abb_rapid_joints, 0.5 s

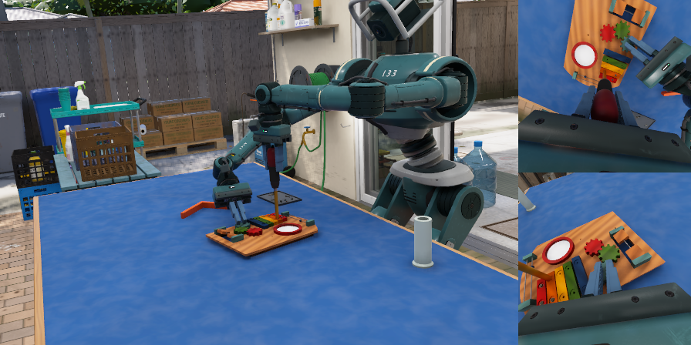R joints 69 17 -92 46 -37 50 -88, 598 -3 42, 8 83 -56, 100 -9 1, 8. L joints 91 14 -88 80 -89 93 87, 490 14 187, 0 0 -100, 34 -94 0, 34. Torso joints 356. Base. Camera 1083 1354 520, -37 -90 -23, -92 39 -7
T_ROB_R: MoveAbsJ [68.9,17.1,-92.2,45.9,-36.9,49.6,-88.5], vmax, fine, tool0;
T_ROB_R: g_MoveTo 7.7;
T_ROB_L: MoveAbsJ [91.4,13.5,-87.9,80.3,-88.7,92.7,86.7], vmax, fine, tool0;
T_ROB_L: g_MoveTo 34.0;
Set_torso [356.4];
Set_base [0.0,0.0,0.0];

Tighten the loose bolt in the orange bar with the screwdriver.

T_ROB_R: MoveAbsJ [68.7,16.6,-92.6,44.9,-37.3,49.8,-88.5], vmax, fine, tool0;
T_ROB_R: g_MoveTo 8.8;
T_ROB_L: MoveAbsJ [91.0,13.6,-88.1,80.1,-88.9,92.2,86.4], vmax, fine, tool0;
T_ROB_L: g_MoveTo 0.3;
